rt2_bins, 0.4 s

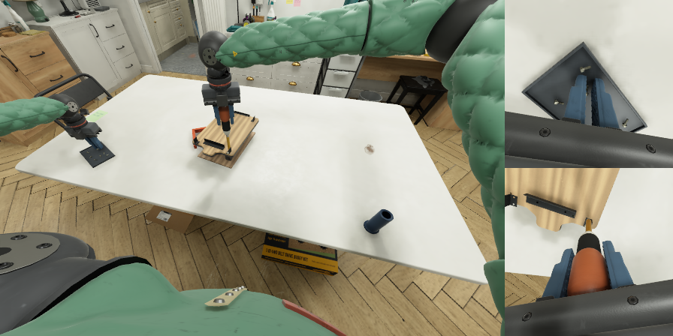R 631 245 231, -2 -2 -100, 38 -93 1, 34. L 575 881 15, 0 0 -100, 24 -97 0, 9. Camera 137 28 605, 63 15 -76, 24 -97 0

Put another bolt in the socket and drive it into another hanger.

0 128 128 128 128 128 128 255 128 128 128 129 129 128 255
